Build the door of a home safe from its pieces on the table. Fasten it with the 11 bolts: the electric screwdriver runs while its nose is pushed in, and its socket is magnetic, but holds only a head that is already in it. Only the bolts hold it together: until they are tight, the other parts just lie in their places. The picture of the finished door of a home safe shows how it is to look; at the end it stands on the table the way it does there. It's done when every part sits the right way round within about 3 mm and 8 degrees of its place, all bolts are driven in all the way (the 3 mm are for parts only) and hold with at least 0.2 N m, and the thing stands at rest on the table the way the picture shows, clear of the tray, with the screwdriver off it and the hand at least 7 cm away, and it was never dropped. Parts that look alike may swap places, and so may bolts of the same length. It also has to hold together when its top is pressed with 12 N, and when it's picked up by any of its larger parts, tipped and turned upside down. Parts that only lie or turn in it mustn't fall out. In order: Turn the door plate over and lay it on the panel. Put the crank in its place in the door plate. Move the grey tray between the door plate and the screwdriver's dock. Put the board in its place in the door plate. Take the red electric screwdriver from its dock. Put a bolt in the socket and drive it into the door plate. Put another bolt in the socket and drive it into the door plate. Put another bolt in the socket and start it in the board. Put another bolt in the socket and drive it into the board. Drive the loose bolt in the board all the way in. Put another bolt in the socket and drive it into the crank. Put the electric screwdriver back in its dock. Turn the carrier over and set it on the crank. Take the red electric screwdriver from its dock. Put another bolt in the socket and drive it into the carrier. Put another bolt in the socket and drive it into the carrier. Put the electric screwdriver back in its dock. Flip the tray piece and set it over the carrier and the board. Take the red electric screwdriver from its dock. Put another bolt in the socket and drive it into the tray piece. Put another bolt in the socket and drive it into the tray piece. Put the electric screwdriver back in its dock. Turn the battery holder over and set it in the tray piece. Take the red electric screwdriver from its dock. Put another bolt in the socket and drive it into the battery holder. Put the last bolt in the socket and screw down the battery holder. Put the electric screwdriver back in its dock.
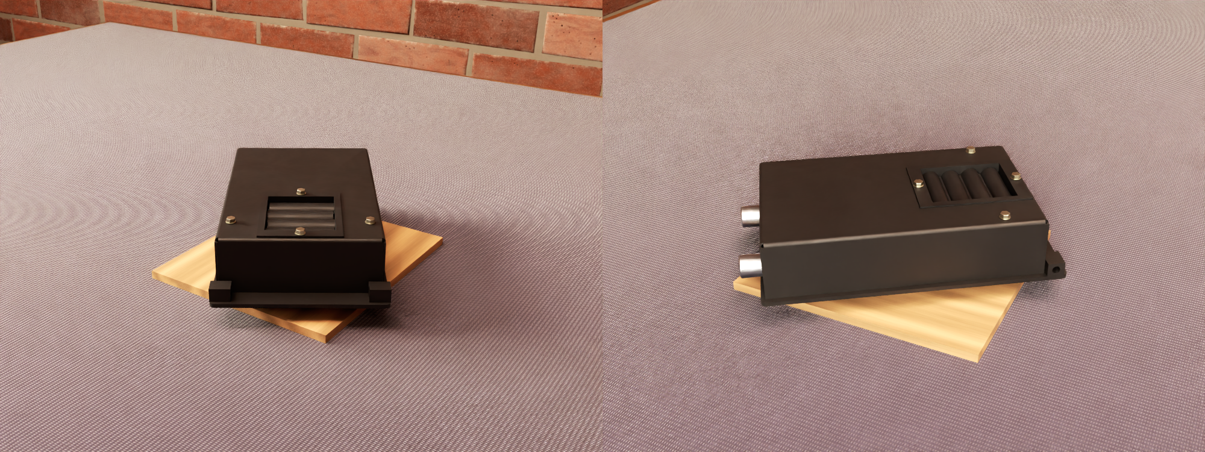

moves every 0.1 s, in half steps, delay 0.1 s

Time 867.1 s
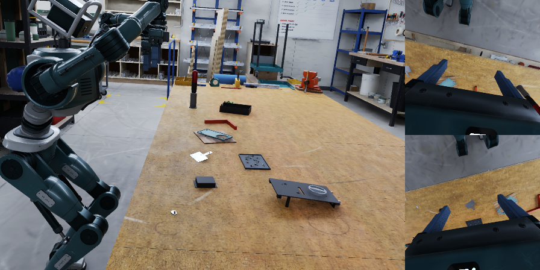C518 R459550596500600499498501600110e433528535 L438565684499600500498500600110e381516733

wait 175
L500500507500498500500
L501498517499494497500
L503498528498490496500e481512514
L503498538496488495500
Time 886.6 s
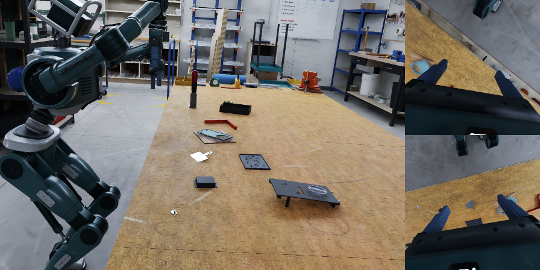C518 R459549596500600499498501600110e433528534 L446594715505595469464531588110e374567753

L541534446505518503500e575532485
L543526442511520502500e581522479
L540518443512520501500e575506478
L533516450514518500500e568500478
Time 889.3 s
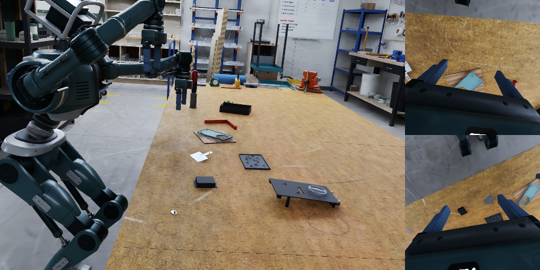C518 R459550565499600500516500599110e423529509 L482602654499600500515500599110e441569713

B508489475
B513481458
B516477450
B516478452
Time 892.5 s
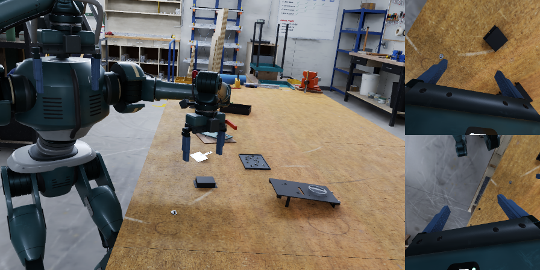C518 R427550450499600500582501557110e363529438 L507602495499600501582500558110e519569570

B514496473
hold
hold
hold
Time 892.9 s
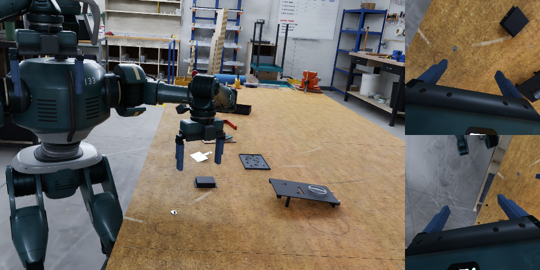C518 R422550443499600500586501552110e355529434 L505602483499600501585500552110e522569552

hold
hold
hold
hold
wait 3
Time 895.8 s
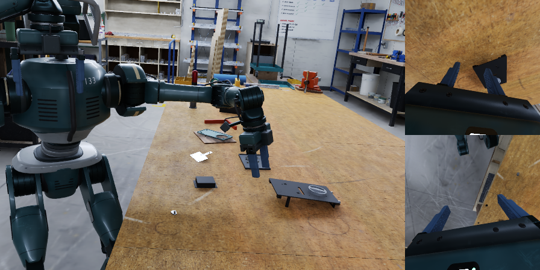C518 R422550443499600500586501552110e355529434 L552608493526597501550486585052e523568564

L602512520489472481500
L607512520489472481500
L605510522489472481500
L603510523486474481500
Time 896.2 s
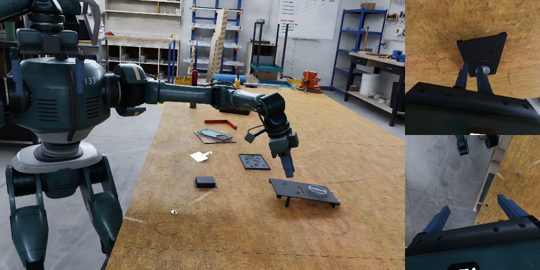C518 R422550443499600500586501552110e355529434 L575610498539592501529487595020e523569565

L603510523484474480500e501500488
Re500500500 L604510521484472480500
L594508517486476481500e500504471
L579508514488482485500
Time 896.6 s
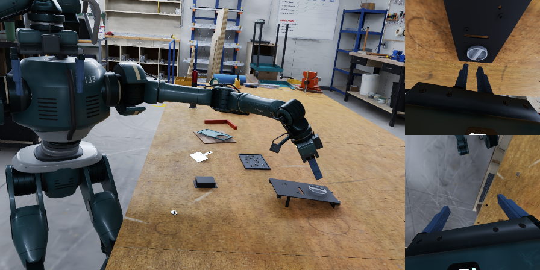C518 R422550443499600500586501552110e355528434 L600613504552585502505495600020e523571560

L555500510491488489500
L534502506493492493500
L517500499496496495500
hold
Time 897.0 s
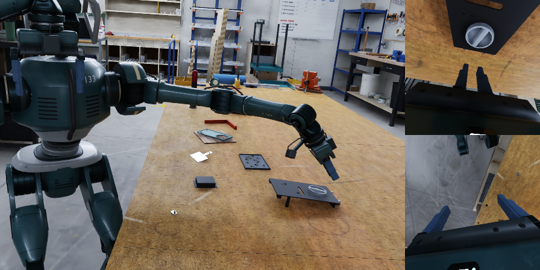C518 R422550443499600500586501552110e355528434 L608613505556583501499500600020e522571556

hold
hold
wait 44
L500504500
L500510500
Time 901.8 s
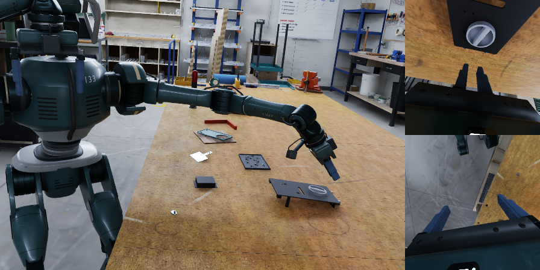C518 R422550443499600500586501552110e355528434 L608613505557582501498500600020e522571556

L500518500
L497528501
L497534501
L499534502
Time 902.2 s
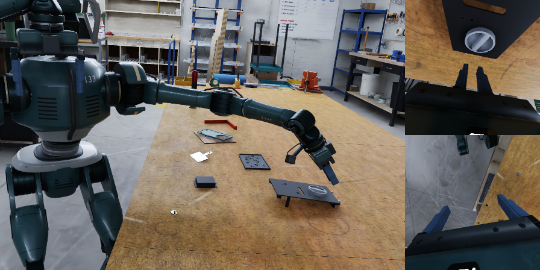C518 R422550443499600500586501552110e355528434 L608619505557582501498500600020e522573556

L500530500
L500522500
L500514500
hold
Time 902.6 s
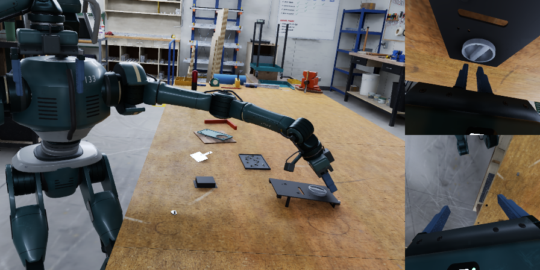C518 R422550443499600500586501552110e355528434 L608624505557582501498500600020e522575556

hold
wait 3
L500502500
L499506502
L499510502
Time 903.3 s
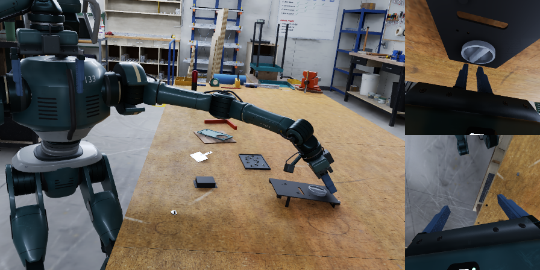C518 R422550443499600500586501552110e355528434 L608625506557582501498500600020e522575556

L500508500499498502500
L500508500
L500508500
L502510501
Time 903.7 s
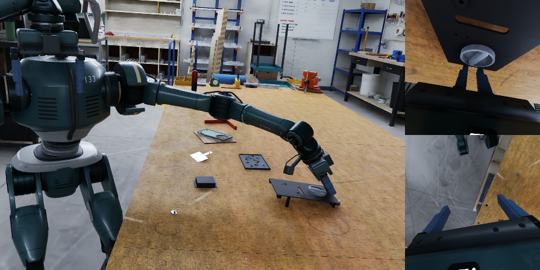C518 R422550443499600500586501552110e355528434 L608626506556583501498500600020e522575556

L500500500
hold
hold
hold
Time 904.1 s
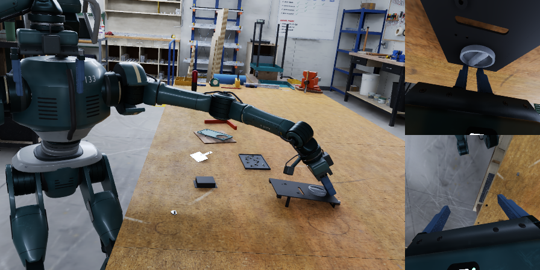C518 R422550443499600500586501552110e355528434 L608626506556583501498500600020e522576556

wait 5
L497498501
L493498500
L487498501
L483500501
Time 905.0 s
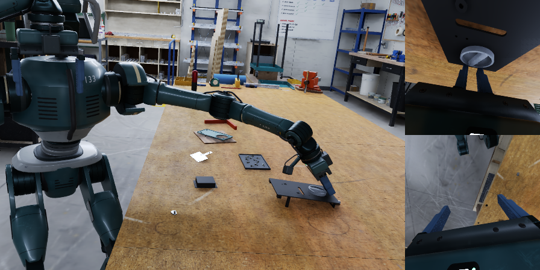C518 R422550443499600500586501552110e355528434 L607626506557582501498500600020e522575557

L477500502
L465502498
L461502498
L461502498
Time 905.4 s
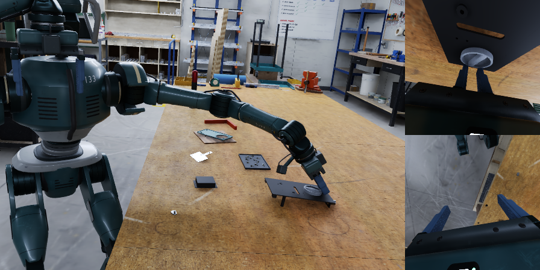C518 R422550443499600500585501552110e355528434 L602626506557582501497501600020e522575561

L462500499
L461502501
L458504498
L453506498
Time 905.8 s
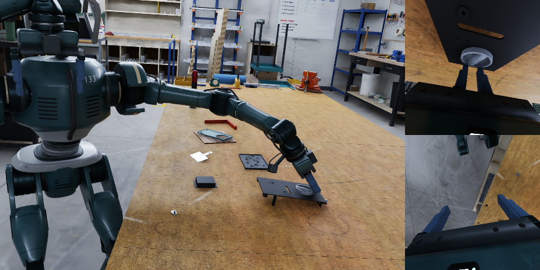C518 R422550443499600500586501552110e355528434 L594625506558582501497501600020e522574568

L455506496501502503500
L456508497
L456508497
L452508497
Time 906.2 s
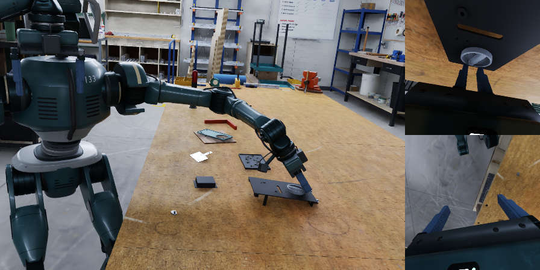C518 R422550443499600500586501552110e355528434 L588625506558581500497502600020e522574571

L453508498
L458508498
L465508498
L475508498
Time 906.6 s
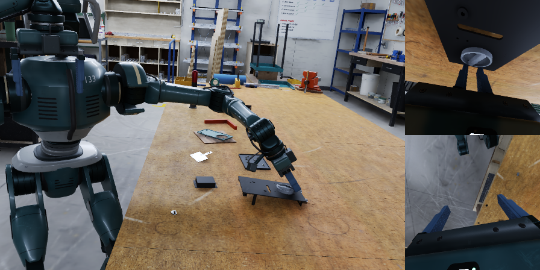C518 R422550443499600500586501552110e355528434 L579625506558581500498501600020e521573575

hold
L492498497
L494486498
L498466499
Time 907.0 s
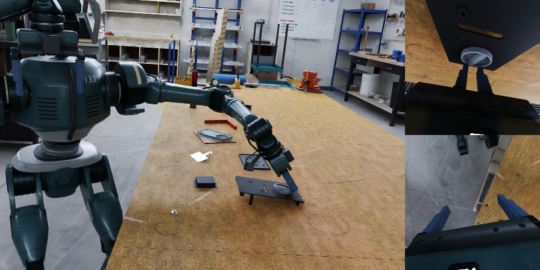C518 R422550443499600500586501552110e355528434 L578625505557582501498501600020e521573575

L504454501
L504462501
L502472501
L502486501
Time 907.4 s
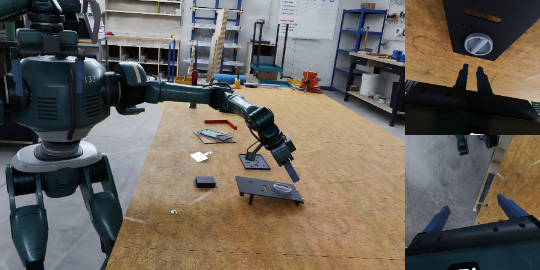C518 R422550443499600500586501552110e355528434 L579616505557582501498501600020e521571575

L500496500
hold
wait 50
L500500500499496502540
L498502499493486507540
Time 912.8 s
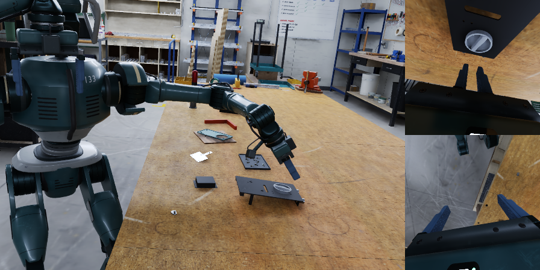C518 R422550443499600500586501552110e355528434 L579615505557582501498501600020e521571575

L496504499484474513540
L491506499477460521539
L488508499472450524500
L488508499472444527500
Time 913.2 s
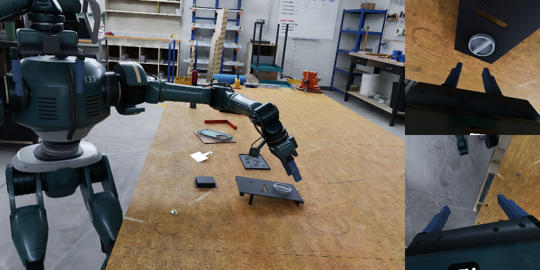C518 R422550443499600500586501552110e355528434 L578616505548588501478510597052e522572573

L487508501475438531500
L486510500476434532500
L486510500479428532500
L486506500485428533500
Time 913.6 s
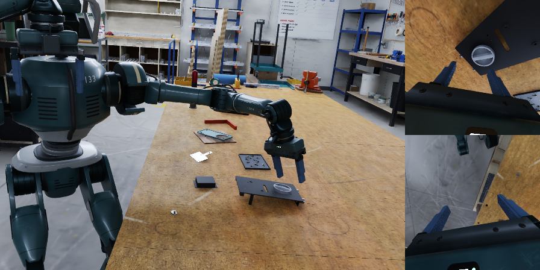C518 R422550443499600500586501552110e355528434 L574618505524597500429517568073e522573568

L486506500491428532500
L486506500494430530500
L487508498497436527500
L488510499499448523500
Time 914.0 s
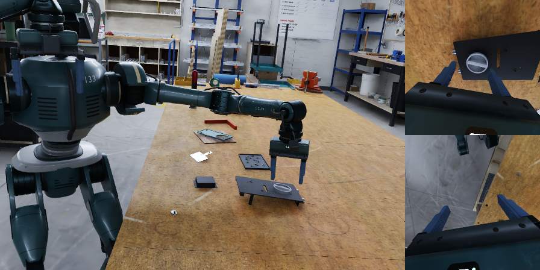C518 R422550443499600500586501552110e355528434 L571619505500600500402500521073e522574560

L493512500501464517500
L496512499502480508500
L496510499501492503500
hold
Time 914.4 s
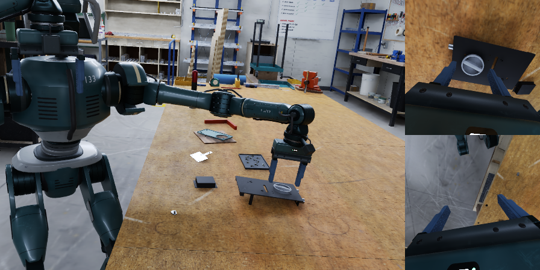C518 R422550443499600500586501552110e355528434 L570622505490599499401490497073e522574558

L502500501500500500500
hold
hold
hold
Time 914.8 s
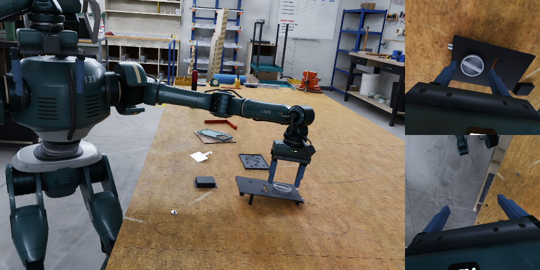C518 R422550443499600500586501552110e355528434 L570622505489599499401489496073e522575558

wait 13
L500502500
L498506499502500501500
L498510499
L500510500
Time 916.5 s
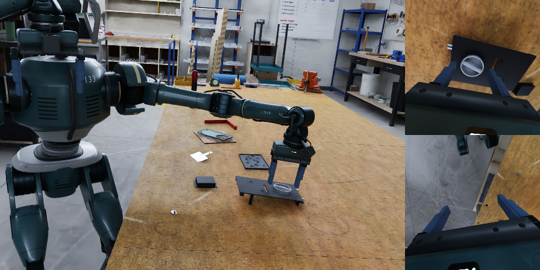C518 R422550443499600500586501552110e355528434 L569623505489599499401489497073e522575557

L502508501
L500508500
L500508500
L499508502
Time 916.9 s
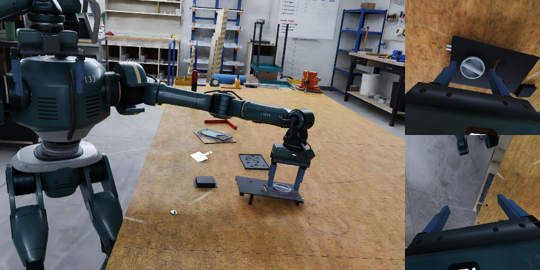C518 R422550443499600500586501552110e355528434 L569625505489599499401489497073e522576557

L499508502
L500506500
L500508500
L500508500
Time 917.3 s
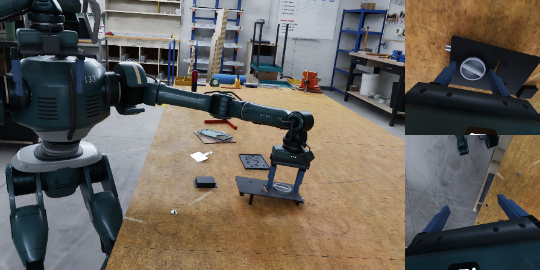C518 R422550443499600500586501552110e355528434 L569626505489599499401489496073e522576557

L499508502
L500500500
hold
hold
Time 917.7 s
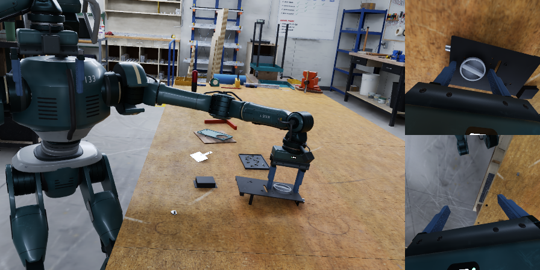C518 R422550443499600500586501552110e355528434 L569627505489599499401489497073e522576557

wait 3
L500500500500500500460
L500500500500500500460
L500500500500500500460
L500500500500500500460
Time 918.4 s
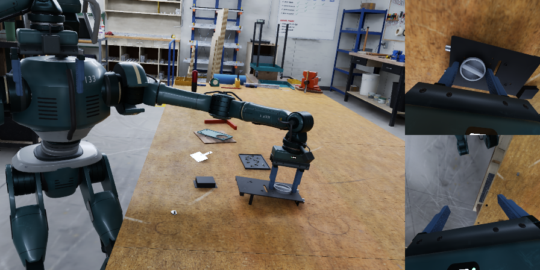C518 R422550443499600500586501552110e355528434 L569627505489599499401489497058e522576557

L502500501500500500460
L502500501500500500490
L500500500500500500490
L500500500500500500490
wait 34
L502496501
L502488501
L500470500
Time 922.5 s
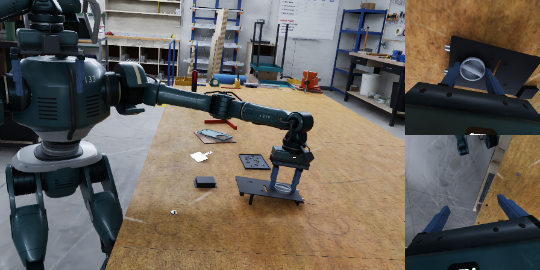C518 R422550443499600500586501552110e355528434 L570626505489599500401489496055e522576558

L497446498
L497422498
L499408497
L498400499
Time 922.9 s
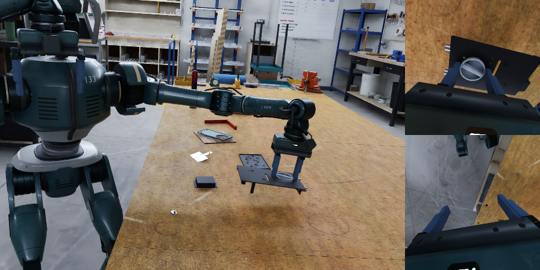C518 R422550443499600500586501552110e355528434 L569612505489599500401489497055e522571556

L497394501
L497390501
L497394498e495440475
Re500500500 L498400499e491422477
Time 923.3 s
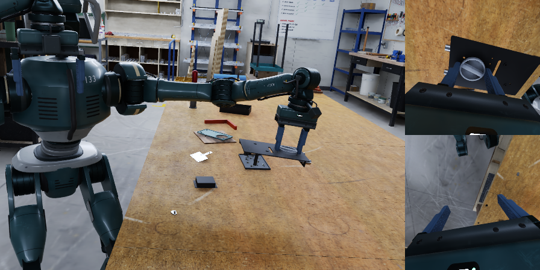C518 R422550443499600500585501552110e355527434 L569590505489599500401489496055e522560552

L499400502e482408473
L503408507e476416467
L502432501
L500464500e486468478
